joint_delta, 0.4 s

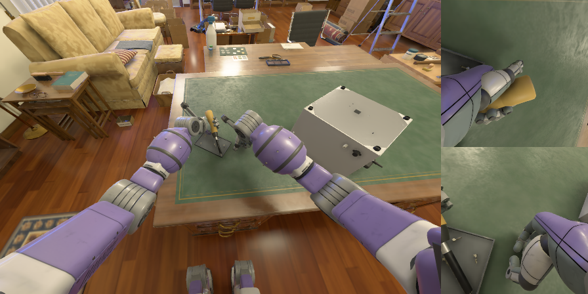R joints 57 23 -44 93 17 -91 90, 531 -118 13, -7 32 -95, 67 -69 -28, 1, tips 17 35 107, 18 59 108, 6 43 74, -10 41 66. L joints 62 3 -33 61 39 -41 131, 676 -54 64, 55 -83 -7, -26 -25 93, 0, tips 66 -96 79, 21 -33 82, 5 -28 66, -12 -31 62. Torso joints 431. Base. Head -5 54. Camera 160 -7 543, 59 -5 -81, -9 -100 0

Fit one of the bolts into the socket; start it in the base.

R499500500500500500500499t500500500i500500500m500500500r500500500 L500514495484608530430500t499500501i501500493m501499496r500499497 B500500500
